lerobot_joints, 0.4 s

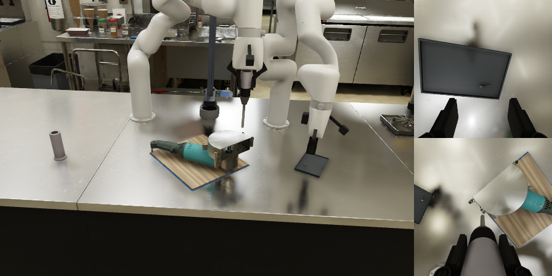R joints 107 32 -71 83 24 78 38, 413 137 320, 18 1 -98, 1 -100 -1, 38. L joints -12 -7 0 150 6 32 54, 433 401 95, 9 -4 -100, 94 -33 10, 60. Camera 1468 48 674, -88 -3 -48, -5 100 3
{"right_j1.pos": 107.1, "right_j2.pos": 32.2, "right_j3.pos": -70.9, "right_j4.pos": 82.5, "right_j5.pos": 24.2, "right_j6.pos": 77.8, "right_j7.pos": 37.7, "right_grip.pos": 42, "left_j1.pos": -11.6, "left_j2.pos": -6.5, "left_j3.pos": -0.2, "left_j4.pos": 150.2, "left_j5.pos": 6.0, "left_j6.pos": 31.8, "left_j7.pos": 54.1, "left_grip.pos": 67}

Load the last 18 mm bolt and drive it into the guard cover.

{"right_j1.pos": 107.0, "right_j2.pos": 32.2, "right_j3.pos": -71.0, "right_j4.pos": 82.4, "right_j5.pos": 24.1, "right_j6.pos": 78.0, "right_j7.pos": 37.7, "right_grip.pos": 0, "left_j1.pos": -13.1, "left_j2.pos": -5.4, "left_j3.pos": 2.6, "left_j4.pos": 151.1, "left_j5.pos": 8.7, "left_j6.pos": 28.2, "left_j7.pos": 86.2, "left_grip.pos": 67}
